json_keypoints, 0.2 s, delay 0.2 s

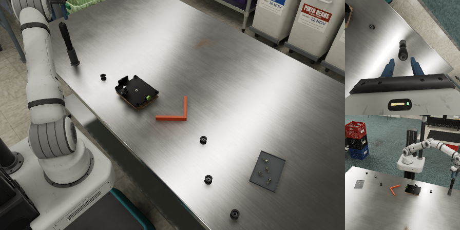R 433 590 266, 0 0 -100, -66 75 0, 44. Base. Camera -43 -594 923, 47 46 -75, 70 -72 -1
{"arm": {"points": [432.9, 590.2, 386.4, 454.4, 566.1, 266.4, 411.7, 614.4, 266.4]}, "base": [0.0, 0.0, 0.000]}

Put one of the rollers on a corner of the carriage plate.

{"arm": {"points": [442.6, 527.2, 347.0, 461.8, 501.3, 227.1, 423.8, 553.4, 227.0]}, "base": [0.3, 0.0, 0.000]}
